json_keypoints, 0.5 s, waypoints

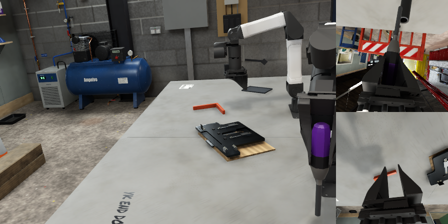R 299 -288 130, 1 0 -100, -16 99 0, 30. L 155 644 240, 20 78 -60, -97 25 1, 30. Camera 276 1222 540, 25 -91 -32, -97 -23 -10
{"right": {"points": [297.7, -287.8, 249.5, 302.7, -312.5, 129.5, 294.4, -263.0, 129.5]}, "left": {"points": [130.8, 550.8, 311.2, 130.7, 650.6, 240.1, 178.7, 637.9, 239.6]}}

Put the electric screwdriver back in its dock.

{"right": {"points": [297.7, -287.6, 249.5, 302.7, -312.4, 129.5, 294.5, -262.8, 129.5]}, "left": {"points": [112.7, 555.1, 313.2, 110.5, 653.7, 242.0, 149.1, 646.4, 241.6]}}
